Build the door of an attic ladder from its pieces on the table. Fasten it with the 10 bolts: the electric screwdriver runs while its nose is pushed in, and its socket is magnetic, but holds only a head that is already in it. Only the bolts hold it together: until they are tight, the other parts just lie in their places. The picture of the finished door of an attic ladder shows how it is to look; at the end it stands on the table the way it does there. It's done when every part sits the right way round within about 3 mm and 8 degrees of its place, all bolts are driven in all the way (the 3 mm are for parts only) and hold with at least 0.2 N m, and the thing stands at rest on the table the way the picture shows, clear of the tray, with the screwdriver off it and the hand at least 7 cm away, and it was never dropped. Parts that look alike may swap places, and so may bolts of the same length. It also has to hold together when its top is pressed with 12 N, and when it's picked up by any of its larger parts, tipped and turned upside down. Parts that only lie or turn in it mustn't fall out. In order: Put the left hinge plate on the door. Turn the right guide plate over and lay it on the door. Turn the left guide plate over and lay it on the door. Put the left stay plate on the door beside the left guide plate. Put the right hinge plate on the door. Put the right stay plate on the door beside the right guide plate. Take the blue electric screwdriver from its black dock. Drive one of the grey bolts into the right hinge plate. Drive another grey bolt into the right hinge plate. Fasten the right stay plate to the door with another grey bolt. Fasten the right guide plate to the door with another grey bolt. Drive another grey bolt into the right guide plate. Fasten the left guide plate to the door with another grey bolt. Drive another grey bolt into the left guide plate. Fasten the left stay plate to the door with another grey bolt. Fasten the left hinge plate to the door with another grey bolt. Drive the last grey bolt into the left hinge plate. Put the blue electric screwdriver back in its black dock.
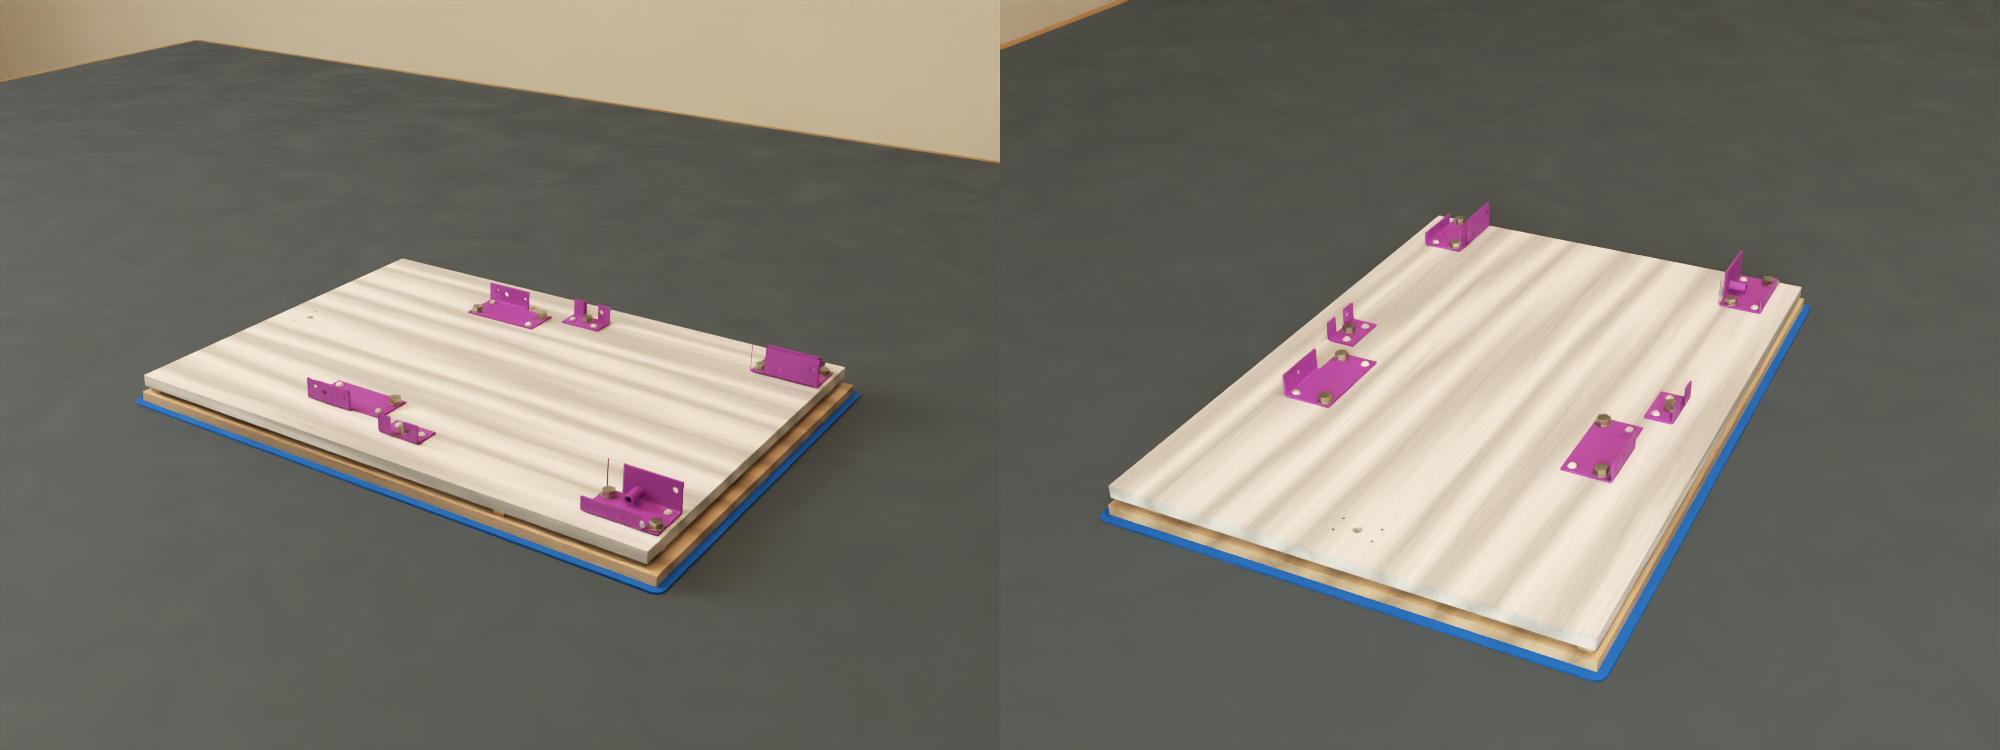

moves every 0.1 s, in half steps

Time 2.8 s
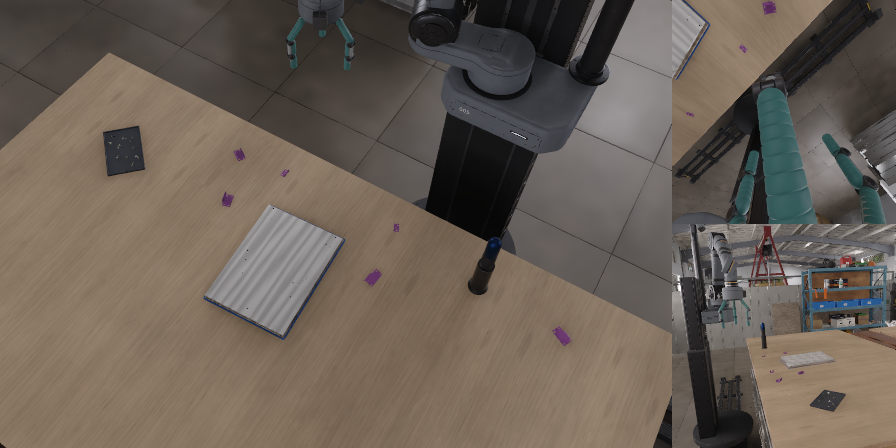C557 R497798559499600500415499552128e540685549

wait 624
R500502500
R500510500e500510500
R500522500e500522500
R500530500e502532499
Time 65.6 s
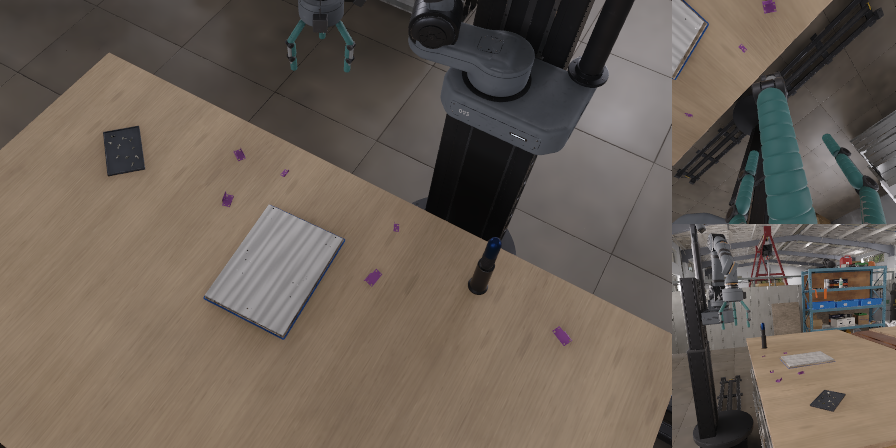C557 R497801559500600500415500552128e540688549

R500538500e502540499
R500546500e503548500
R500554500e503556500
R500560500e502564499
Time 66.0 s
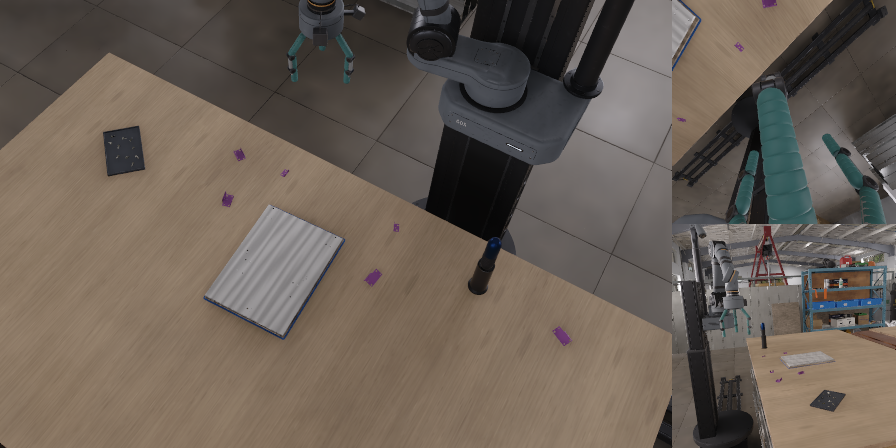C557 R497811559499600500415499552128e539697549

R500566500e506574498
R500570500e510584497
R500572500e518594494
R498572501e526604491
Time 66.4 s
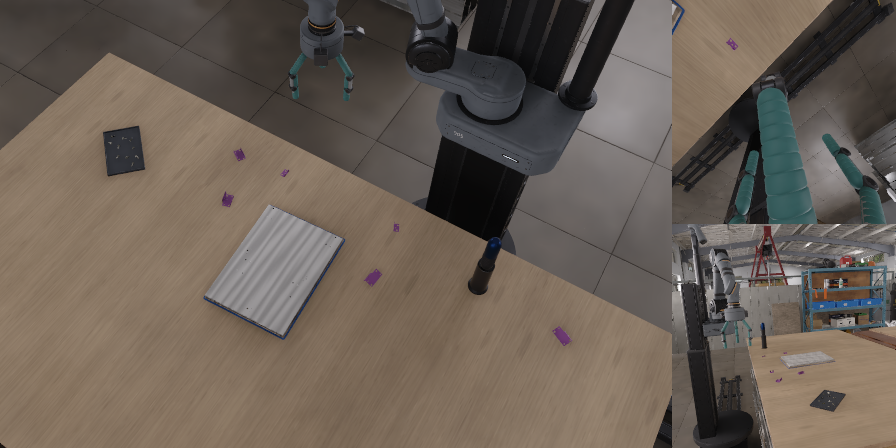C557 R497824559499600501415499552128e536708551

R498572501e532612486
R498570501e541618482
R498566501e548622477
R498560501e554622469
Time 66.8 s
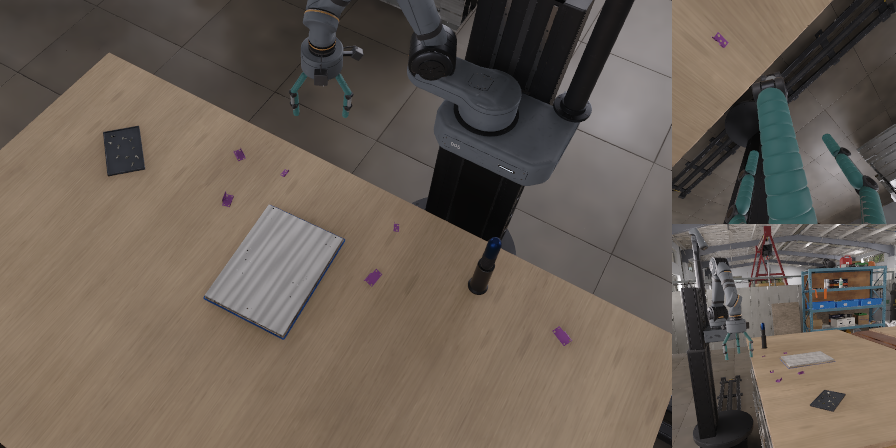C557 R497842559499600502415498552128e533720554

R498554501e557618460
R500546503e556610448
R500536503e551596437
R498528501e546582431
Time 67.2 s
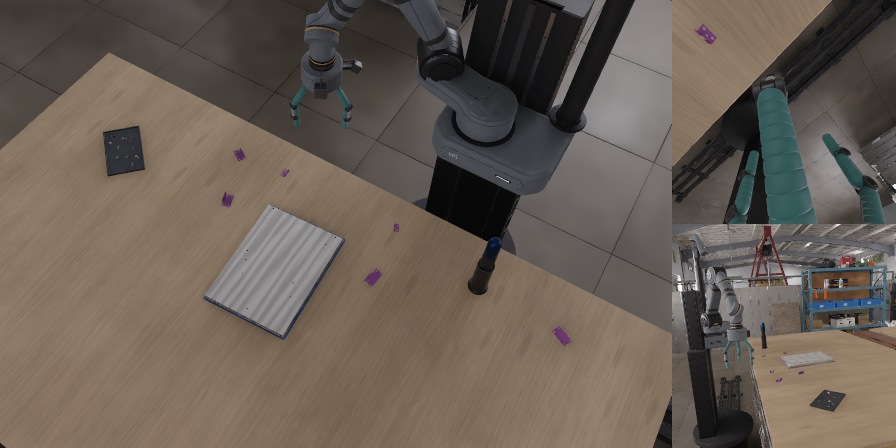C557 R497852559499600502415498552128e534732557

R498518497e549574439
R502506499e551566455
Re543556471
Re530542483
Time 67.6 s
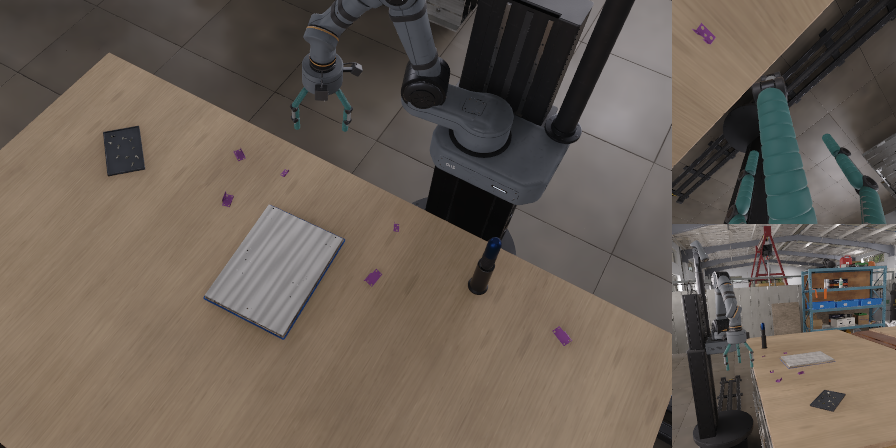C557 R497854559499600500415499552128e538738550

Re517528490
hold
hold
hold
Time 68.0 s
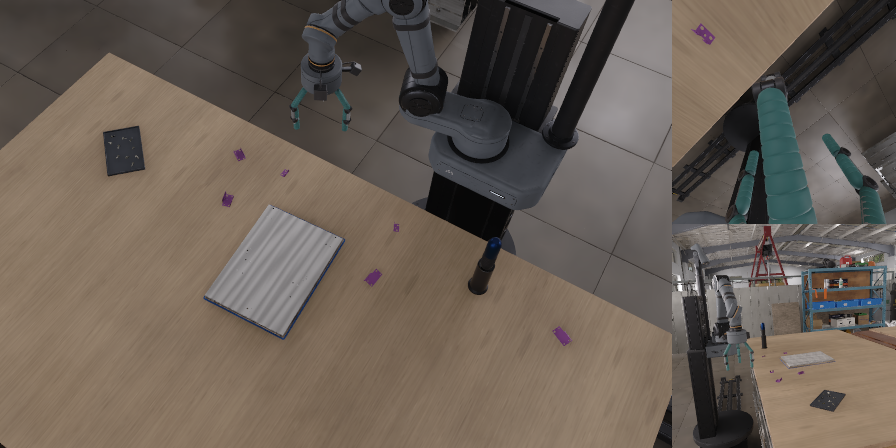C557 R496854559499600500415499552128e540741549

hold
hold
hold
hold
R495500496500504500460
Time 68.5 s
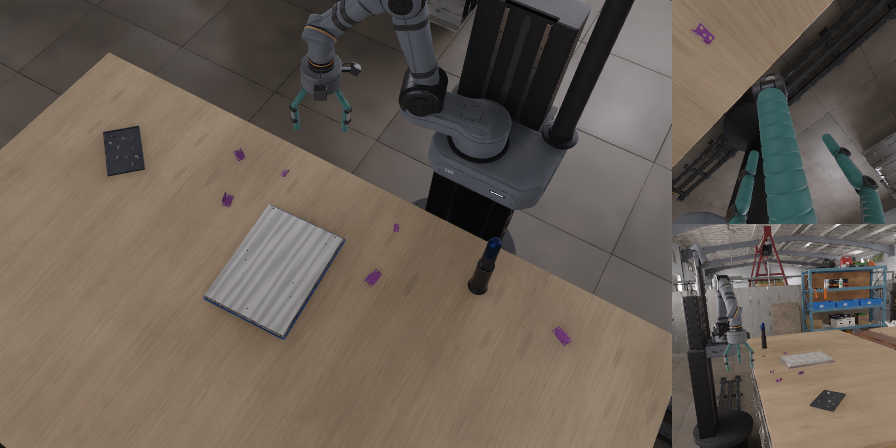C557 R496854559500600500415499553128e540741549

R482500493500510500460
R465498486500518500460
R446496478500530500460
R430494470500540500460
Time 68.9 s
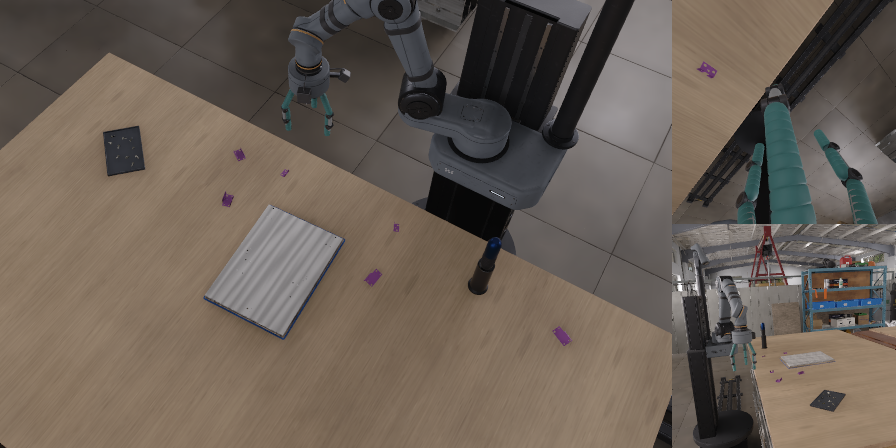C557 R487853555500600500426500567098e534743547

R416494465500546500460
R410494463500548500460
R407496462501550502460
R410502463501550502460
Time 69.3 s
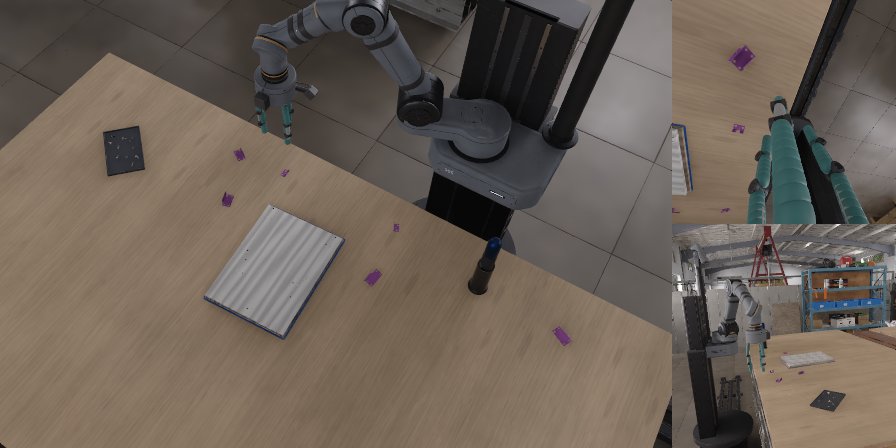C557 R468852547501600500456500590062e520748542

R410508463501550502460
R411512464500548503500
R412514463500548503500
R422516469500542503500
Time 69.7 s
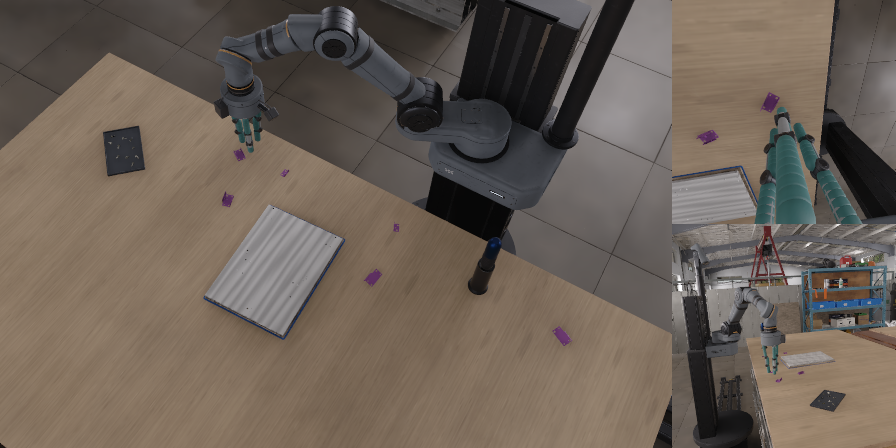C557 R449854539502600500492500600026e505760536

R438520474501534504500
R458520484501524504500
R476514491500512503500
R489510498
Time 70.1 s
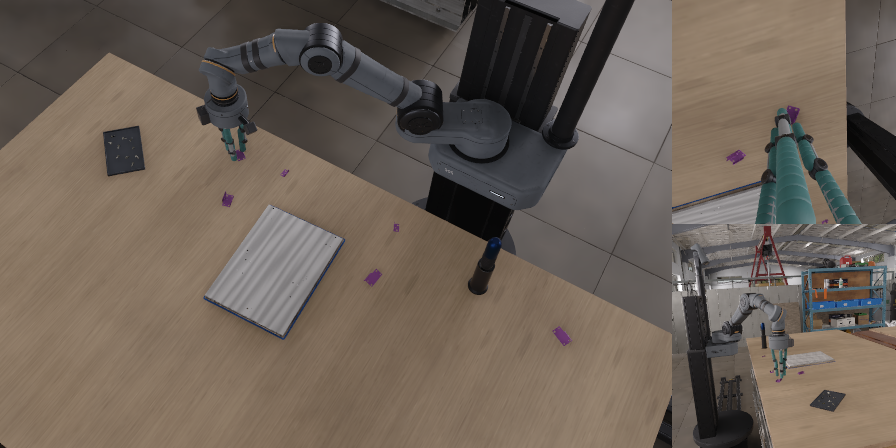C557 R441858536501600500507500600027e497768534

hold
hold
hold
R498500501
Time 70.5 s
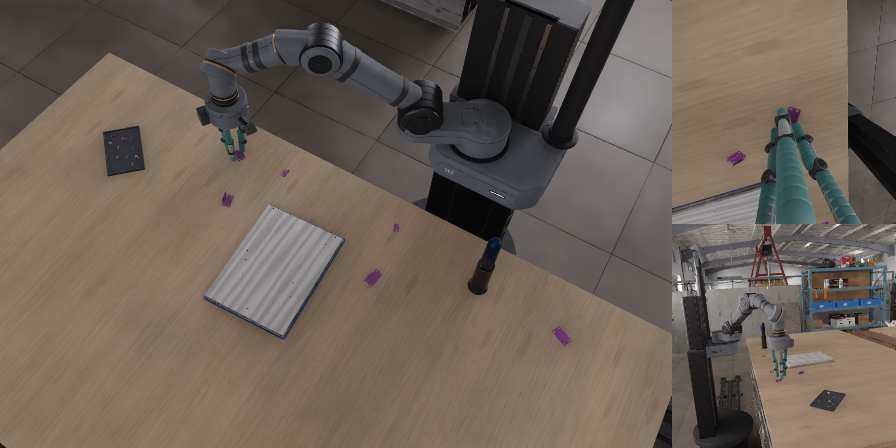C557 R441859536500600500507500600027e497768534

hold
hold
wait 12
R500504500
R500510500501502502500
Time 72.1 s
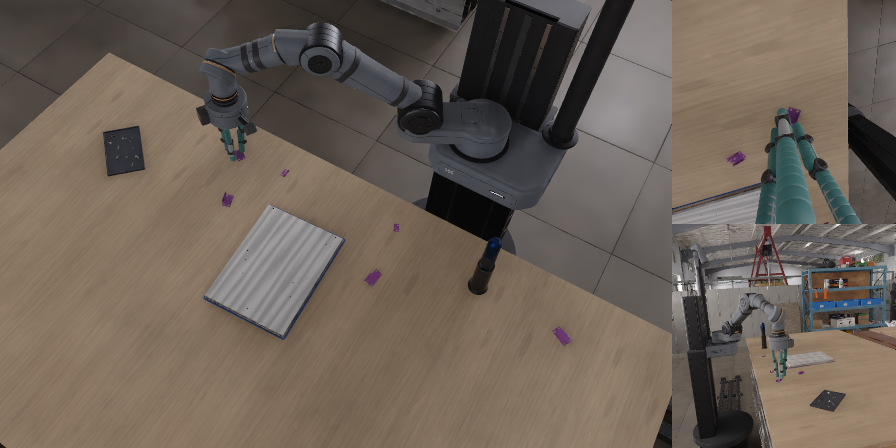C557 R440859536500600500507500600027e497768534

R501512502
R500510500
R500506500
R500504500500500500481
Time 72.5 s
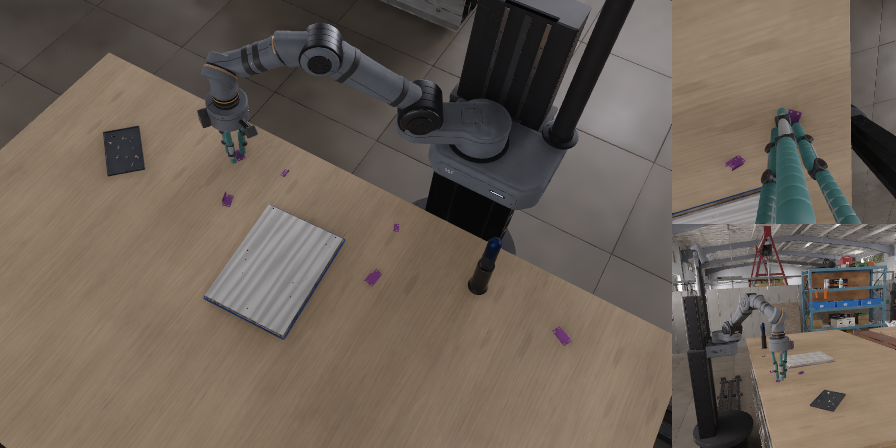C557 R440861536500600500508500600027e497769533

R500502500
R500502500
R498502501
hold
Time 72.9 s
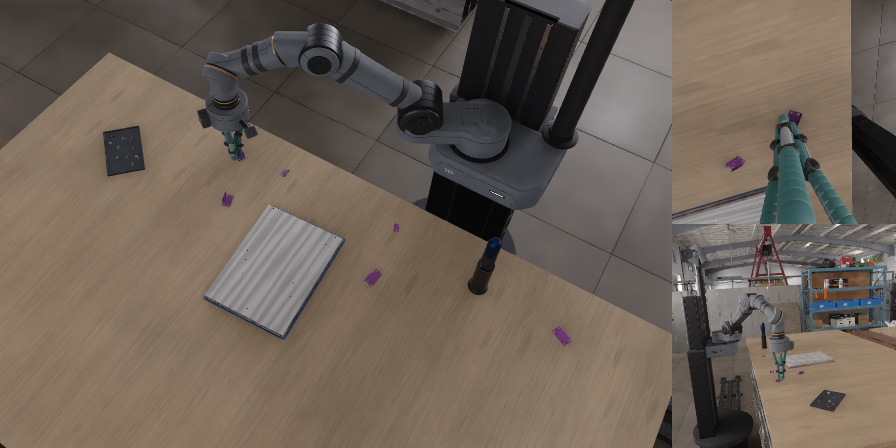C557 R440861536500600500508500600007e496769533

R500502500502500499497
hold
hold
hold
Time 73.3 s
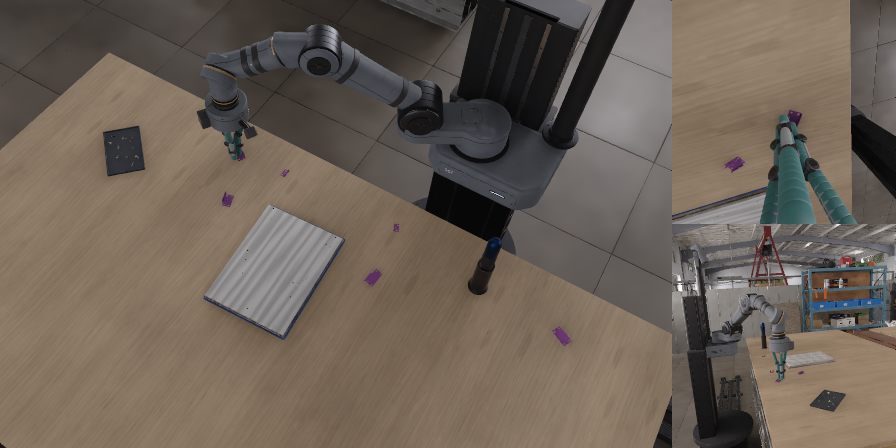C557 R440861536500600501508499600005e496769533

hold
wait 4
R500500500
R500496500
R500490500
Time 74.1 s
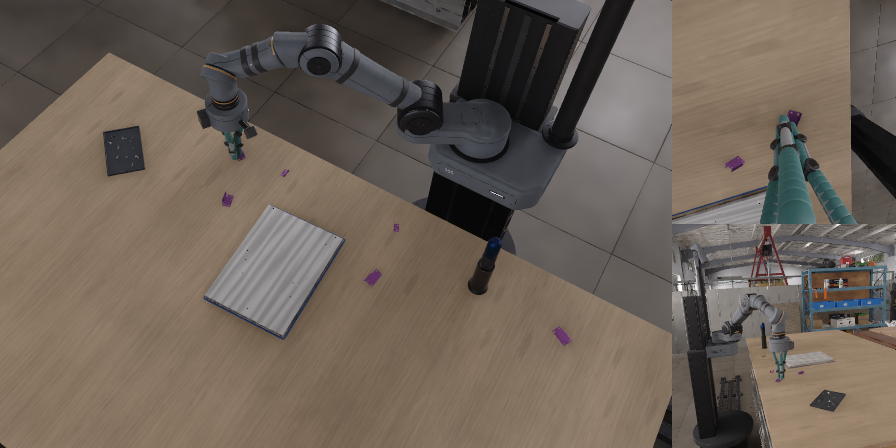C557 R440861536500600501508499600005e496769533

R500480500
R500476497500496500500
R504476492500488500500
R511478484500478500500
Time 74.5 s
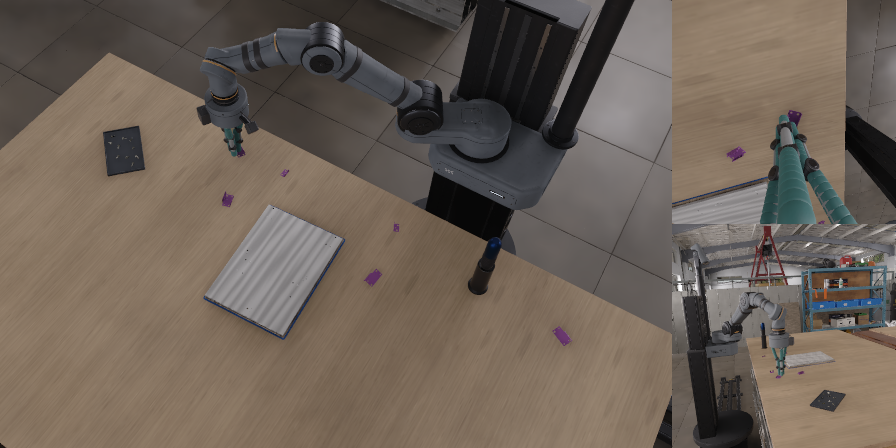C557 R441856535500600501501499600005e498767533

R516482475500466500500
R520486467500456500500
R526488461499450498500
R527488460499448498500
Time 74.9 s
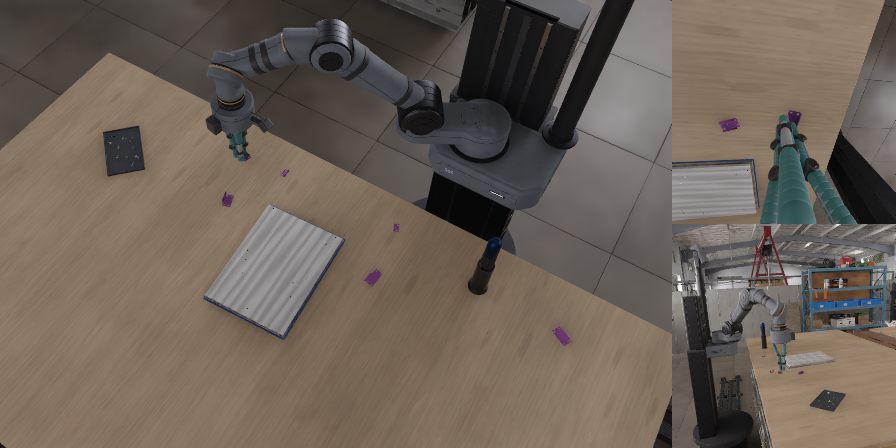C557 R446853527500600500467499595005e502762530

R526488458500446500500
R526488458500444500500
R525490459499444498500
R526490461500446497500
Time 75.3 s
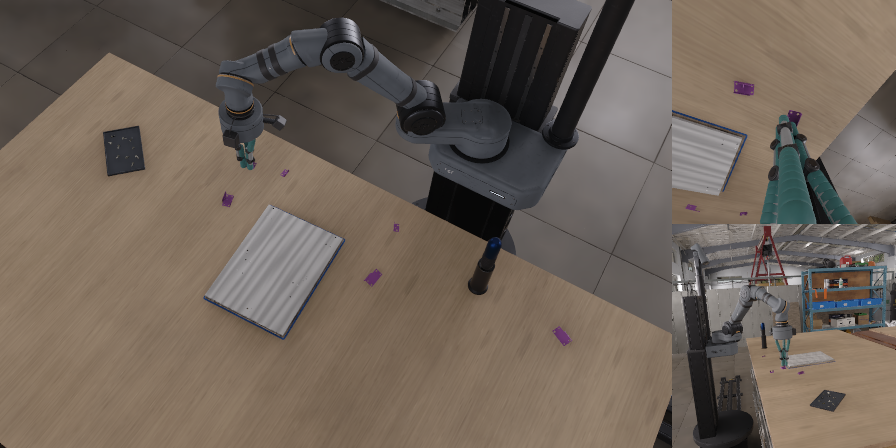C557 R452850518499600500431499573005e507757525

R527492460502446499500
R529494458500446500500
R527496460499446498500
R526500461499446498500
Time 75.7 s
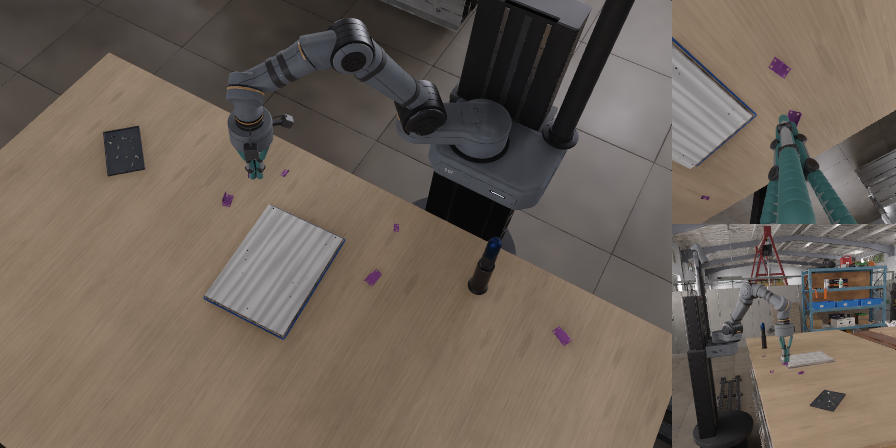C557 R458849509499600500408499538005e511754521

R525504459500446500500
R525506459500446500500
R527506460499446498500
R527506460499446498500
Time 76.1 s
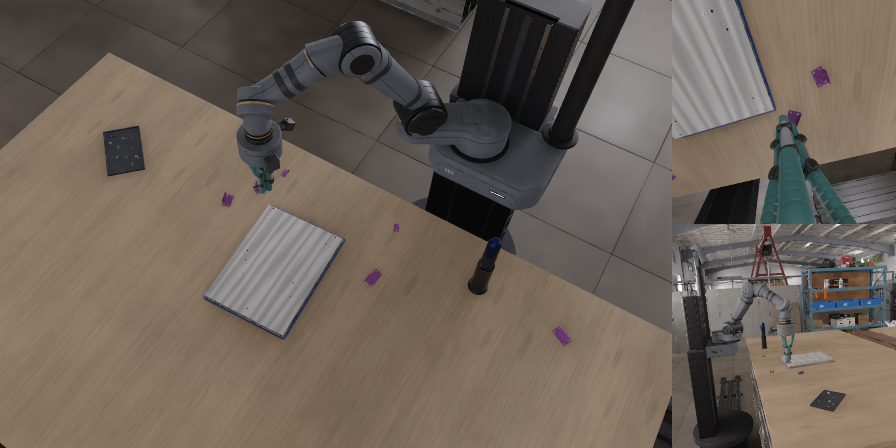C557 R463851500499600500400499497005e514753518

R526506461500446500500
R526506461500448500500
R524508462497450500500
R520514467497458500500e505502494
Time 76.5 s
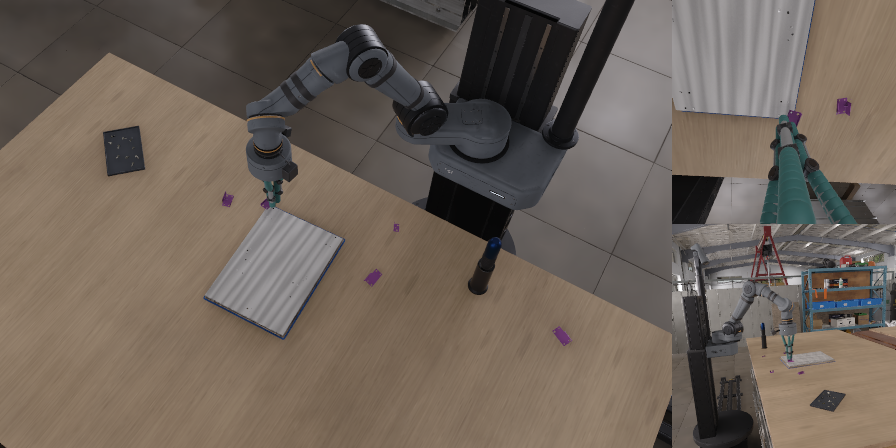C557 R469852492499600499409499459005e517752514

R515518476500468500500
R511518484500480500500
R507516492
R502512499500498500500
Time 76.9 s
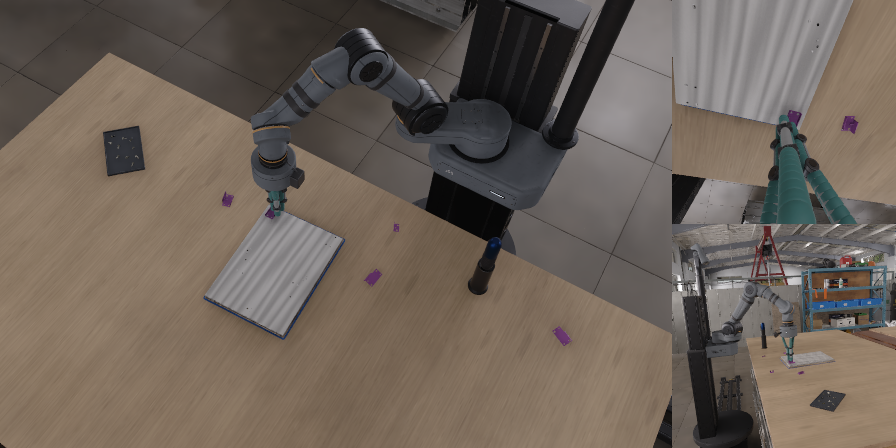C557 R471856489499600499415499448005e517752512

hold
hold
hold
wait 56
R500502500500498503500
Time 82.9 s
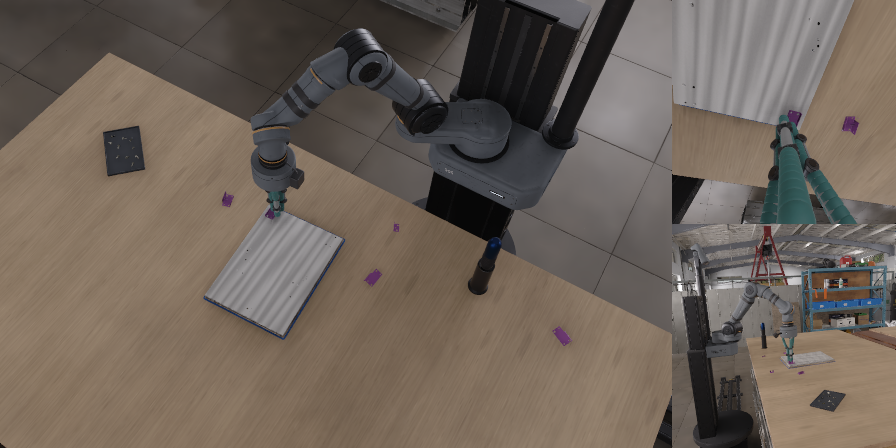C557 R471856489499600499415499448005e517753512

R500504503
R500504503
R498506501500500503500
R500506500
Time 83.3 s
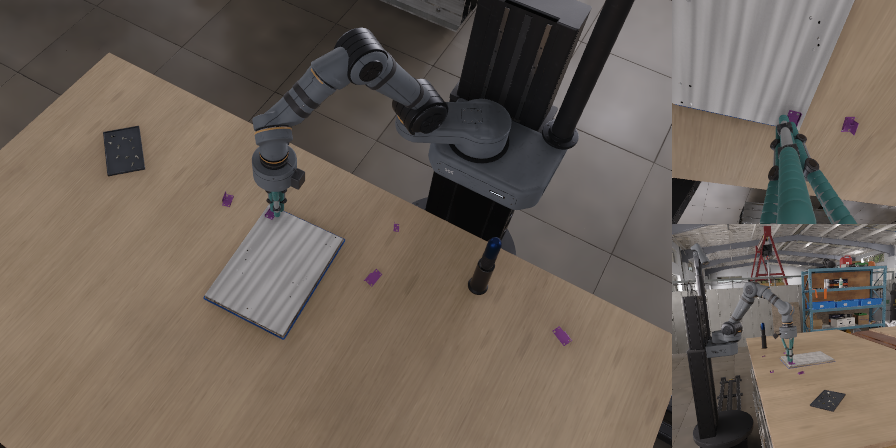C557 R471857489497600499415497447005e517752513

R500504500
hold
R500504500
hold
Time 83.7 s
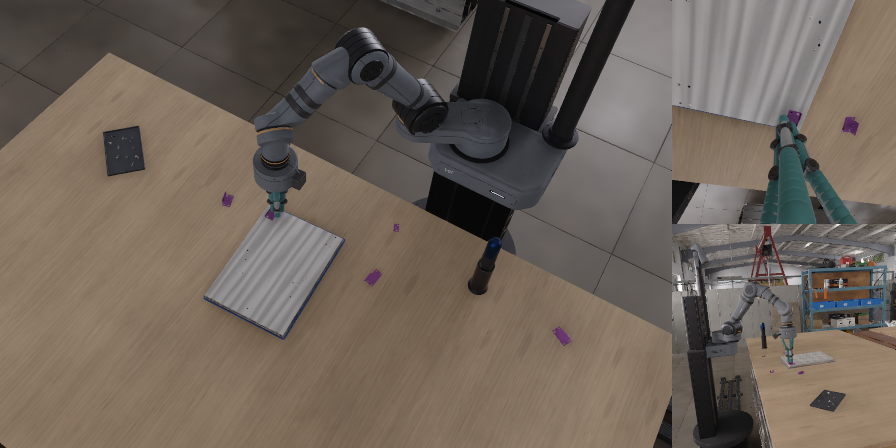C557 R471858489497600499415496447005e517752512

hold
hold
hold
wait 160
R500504500499500498507
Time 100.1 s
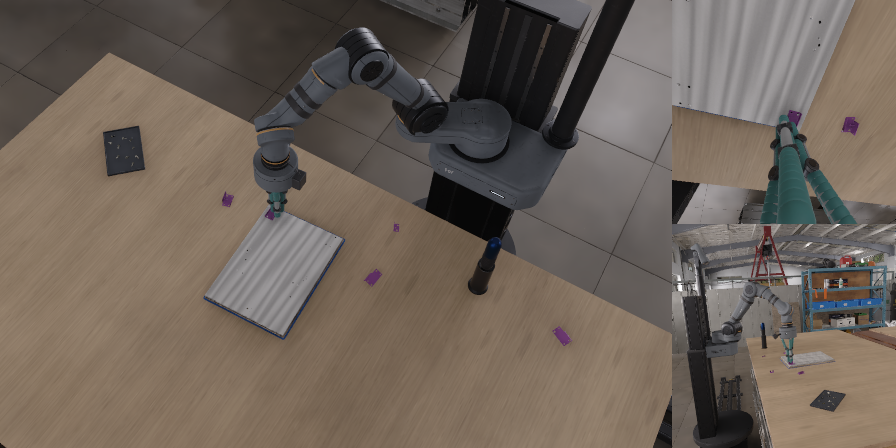C557 R471858489497600499415496447005e517752512

hold
R498502501500500500500
hold
hold
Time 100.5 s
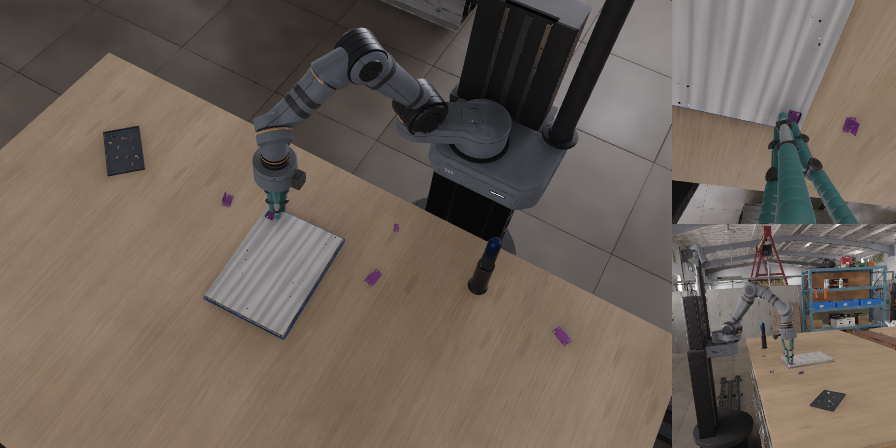C557 R471858489497600499415497447013e517753513

R500496497
R499490498
R500480500
R502474499500500500540
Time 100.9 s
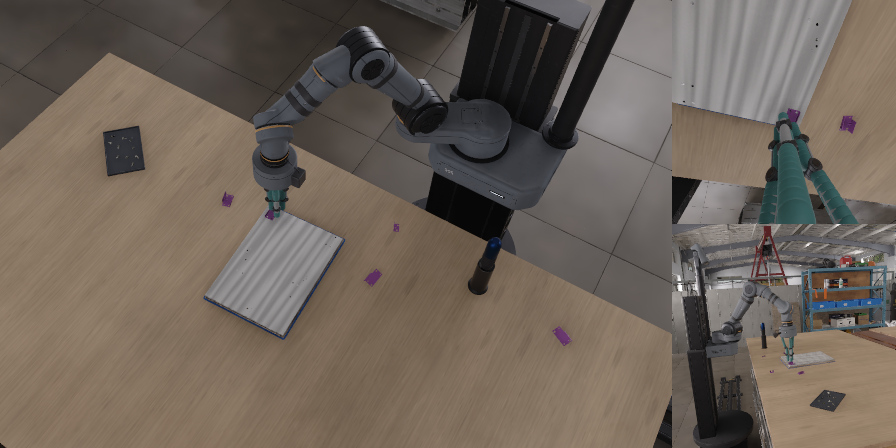C557 R470856489497600498415497447013e518752513

R510472493500500500540
R519474486502502499540
R538480474502502499540
R556486461500504497532
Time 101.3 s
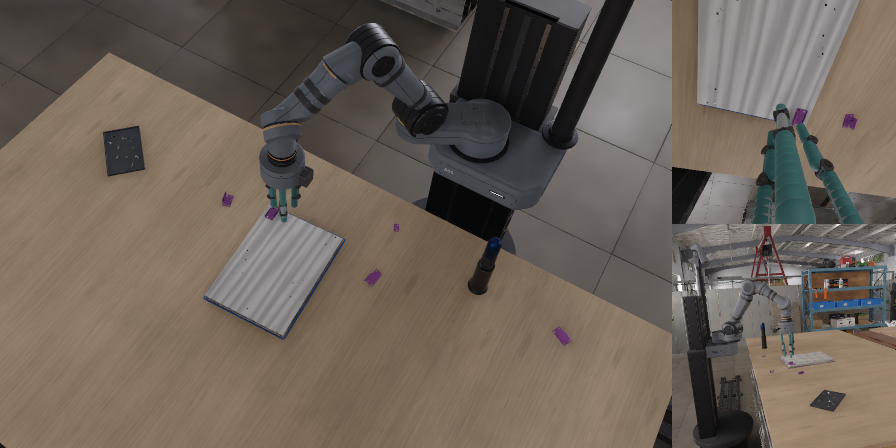C557 R475850486497600499415497448041e523749512

R567492453500506497500
R575496447500506497500
R577498443500506497500
R577500443500508497500
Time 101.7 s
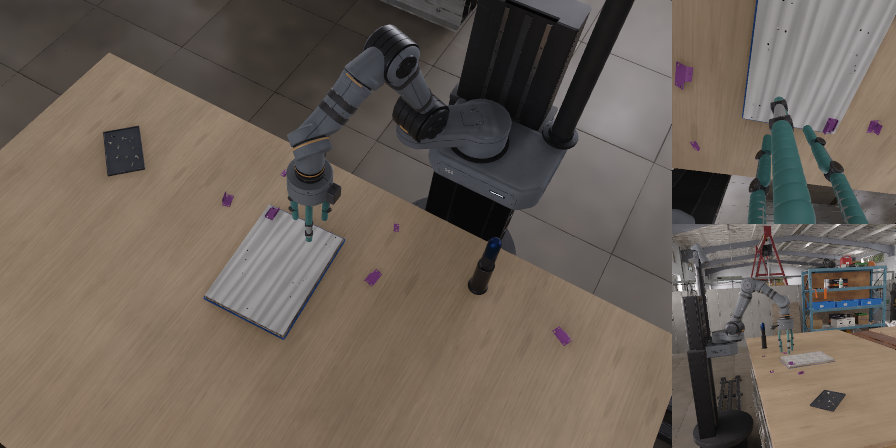C557 R493849473498600499412498452064e532745507

R578506444500508497500
R578512444500506497500
R578516444500506497500
R578518444500506500500
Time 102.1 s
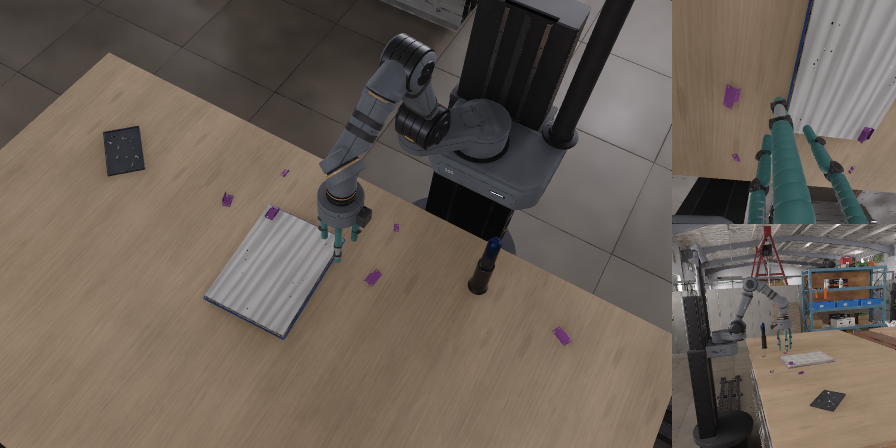C557 R510852461499600500410499457064e539744500

R573520448500506500500
R567522453499504498500
R551524465499504498500
R533526478
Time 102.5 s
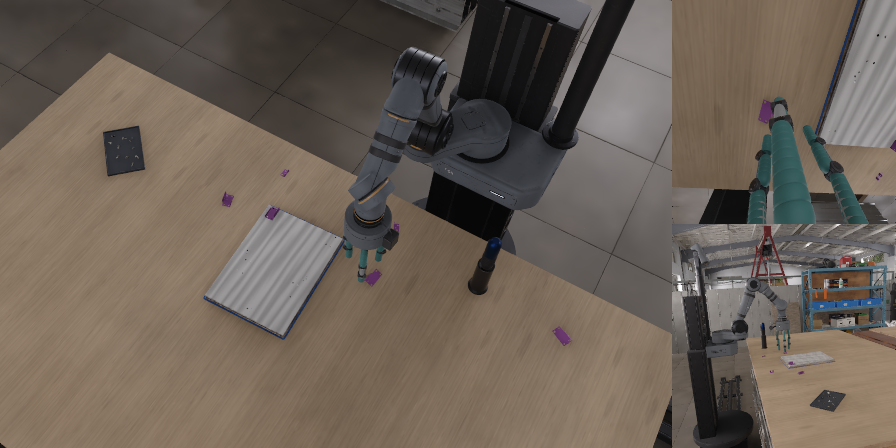C557 R522856452499600500408499460064e544744492

R519522488
R506514495
R500508500
hold
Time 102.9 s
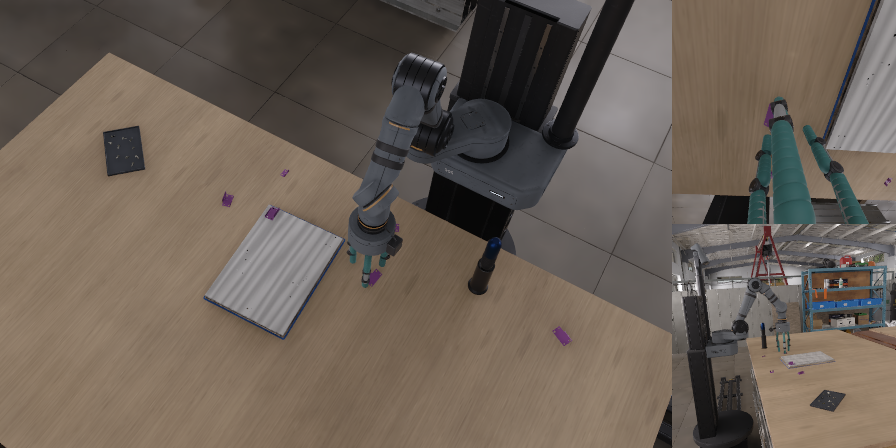C557 R525860450499600500408499461064e544745489

R500500500
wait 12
R500504500502502499500
R500508500
R500512500
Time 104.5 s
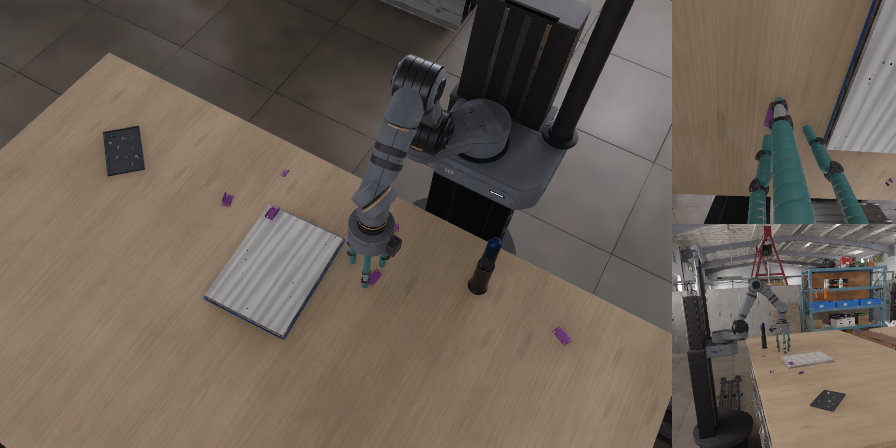C557 R525860450500600500408500461064e544746488

R500512500
R501510502
R500508500
hold
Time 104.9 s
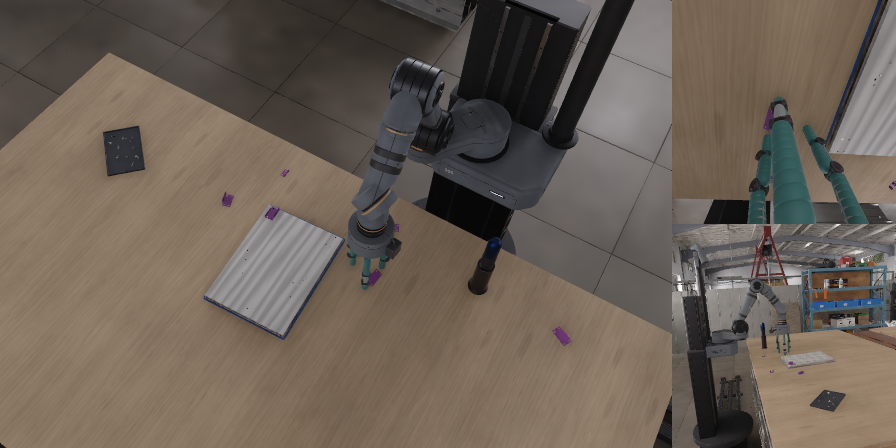C557 R525863451500600500408500461064e543746487

hold
R502500499500500500485
hold
R500500500
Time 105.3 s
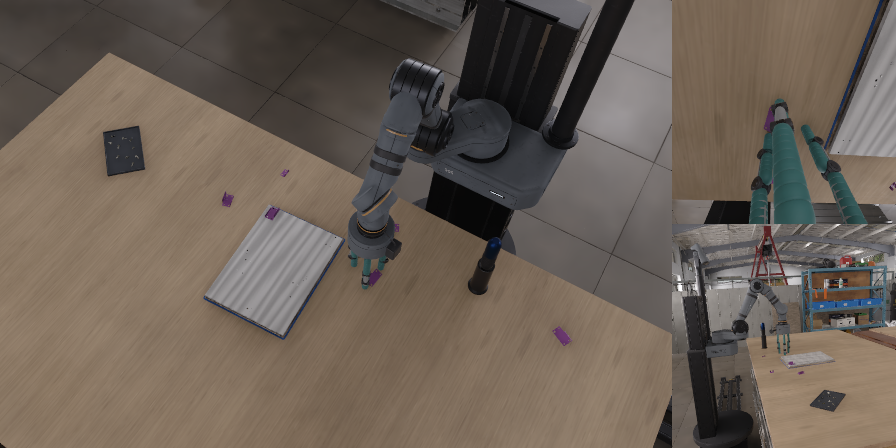C557 R525863450500600500408500461053e543746486

hold
R500500500500500500497
R500500500
hold
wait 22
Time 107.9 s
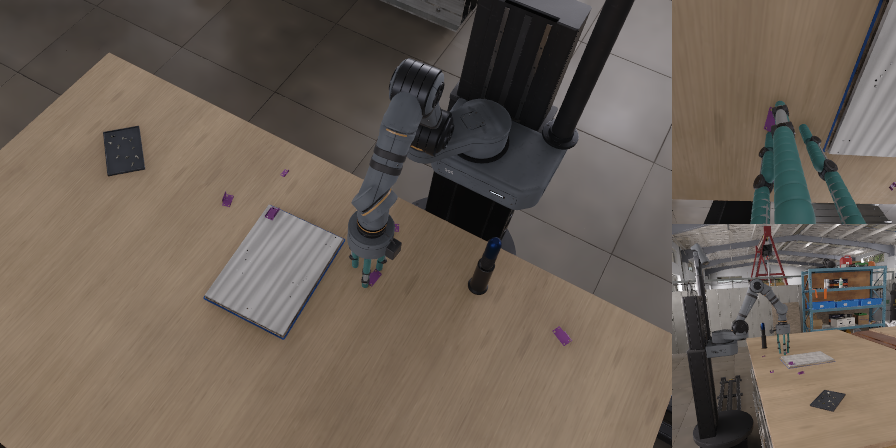C557 R525863450500600500408500461050e543746486

R500496500501500502500
R500490500502500503500
R502484499507500510500
R503482500513500518500
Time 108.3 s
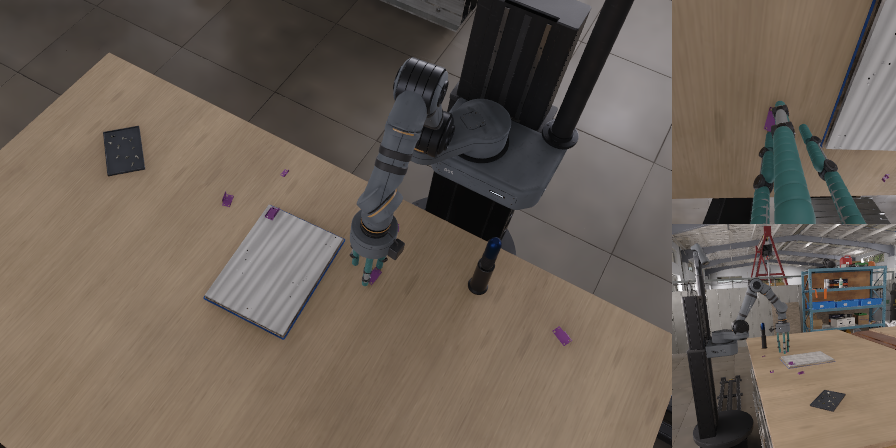C557 R525860450495600504408497461050e545746486

R504484499522500529500e536502468
R505488496528500537500
R504492495530500540500
R505494494530500540500
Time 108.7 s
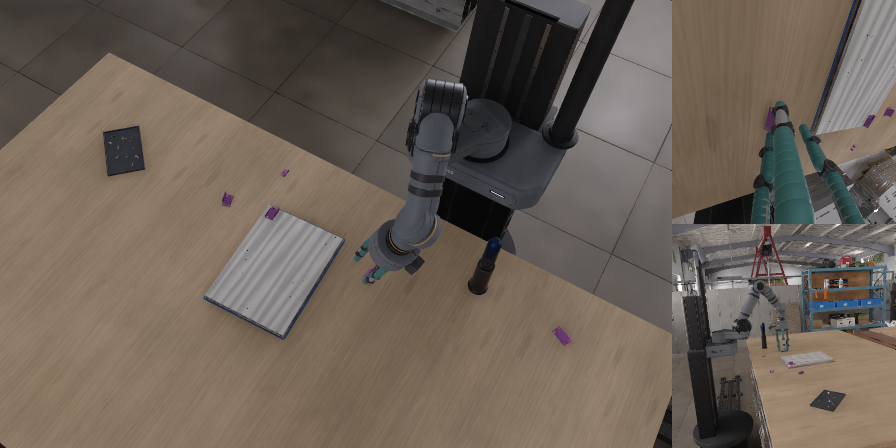C557 R526858450470592523411481459050e554747476

R505496494531500542500
R506498495531500542500
R507498492531498542500
R505498494531498542500
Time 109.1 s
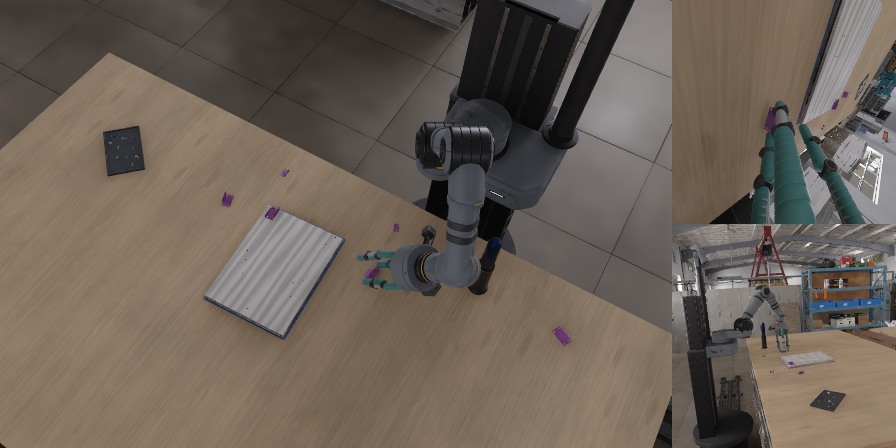C557 R527857449444571542419465452050e566756456

R506500495527500540500
R506502498524500535500
R504502499518498524500
R503502498512498516500
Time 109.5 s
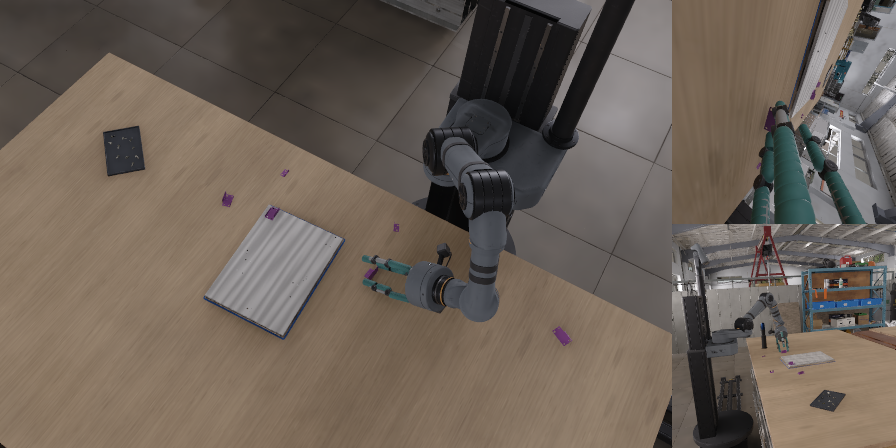C557 R528858448431550552428456446050e576769440

R502500499
R500500500502500503500
hold
hold
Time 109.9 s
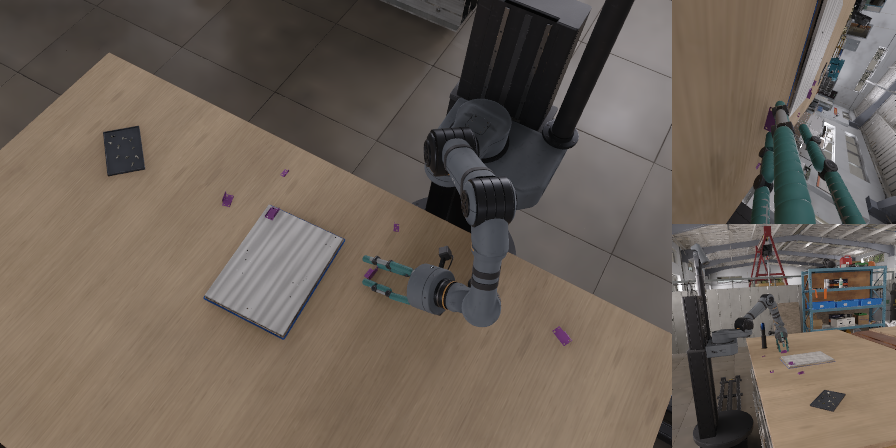C557 R528858448429547553429455445050e577772438

hold
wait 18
R500502500
R500504500
R500506500
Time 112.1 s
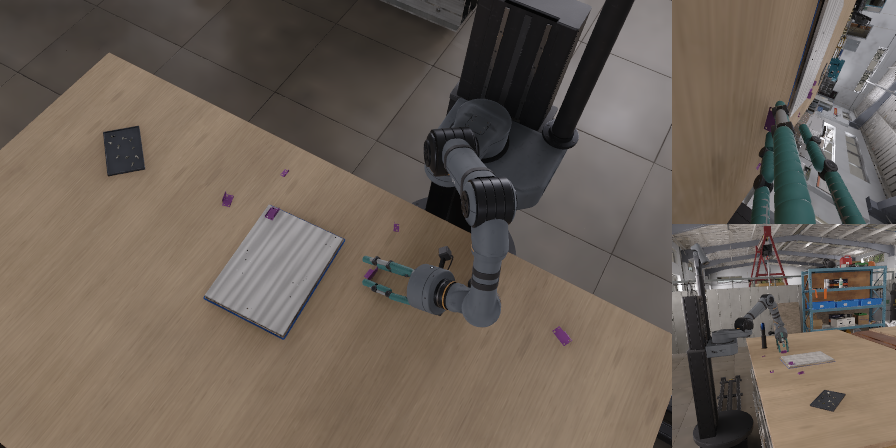C557 R528858448429547553429455445050e577772438

R502506499
R505504496
R508504494
R508504494498500497500
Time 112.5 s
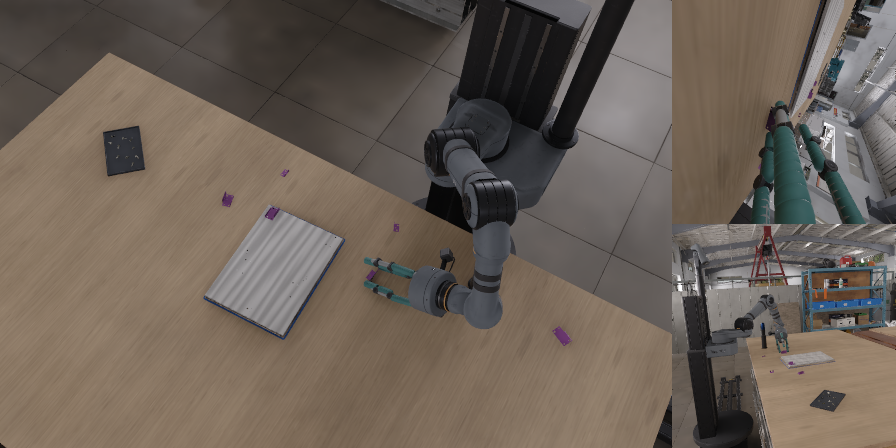C557 R529859447429547553429455445051e578773437

R506504495495500494500
R503504498490500487500
R502504499485500476500
R498502501480500470500
